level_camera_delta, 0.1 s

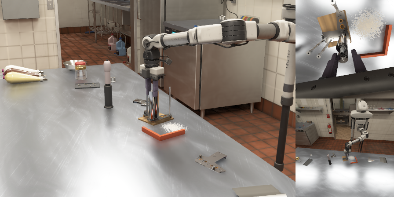R 15 505 1685, 0 100 0, 65 0 -76, 34. Base. Camera 648, 0 30 95, 100 1 0

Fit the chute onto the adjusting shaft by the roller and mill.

R500494500 B500500500
